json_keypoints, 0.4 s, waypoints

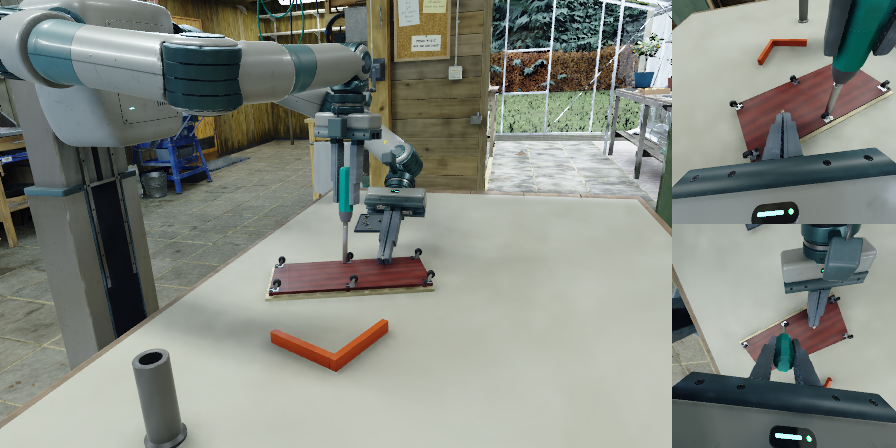R 584 -15 915, -4 -8 -100, 96 -28 -2, 28. L 660 -13 792, 0 -79 -61, -100 0 0, 2. Base. Camera 882 -897 1156, -33 89 -30, 94 33 -5
{"right": {"points": [588.9, -6.0, 1034.7, 560.8, -8.5, 915.6, 607.0, -21.8, 914.7]}, "left": {"points": [660.7, 82.2, 865.2, 649.5, -12.7, 791.9, 671.1, -12.8, 791.8]}, "base": [0.0, 0.0, 0.000]}

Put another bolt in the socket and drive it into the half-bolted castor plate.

{"right": {"points": [589.8, -6.5, 1030.9, 574.4, -13.1, 911.6, 593.7, -18.7, 911.1]}, "left": {"points": [661.1, 82.2, 861.3, 650.5, -12.2, 787.3, 670.9, -12.2, 787.2]}, "base": [0.0, 0.1, 0.000]}
